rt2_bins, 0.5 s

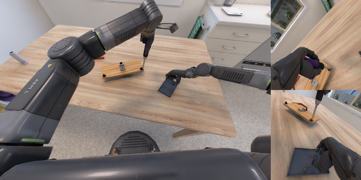R 482 -270 34, -13 28 -95, 87 49 2, 2, tips 17 35 106, 18 59 107, 6 43 74, -10 40 66, -22 39 60. L 602 -108 216, -2 11 -99, -96 29 5, 22, tips 15 -26 124, 24 -62 125, 7 -64 125, -10 -43 56, -22 -42 51. Base. Head -3 53. Camera 110 -7 554, 53 -3 -85, -6 -100 0

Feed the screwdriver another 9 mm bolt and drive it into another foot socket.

0 128 128 128 128 128 128 252 128 128 128 128 128 128 128 128 128 128 128 128 128 128 128 128 128 125 128 128 128 235 128 128 128 128 128 128 128 128 128 128 128 128 128 128 128 128 128 128 128 128
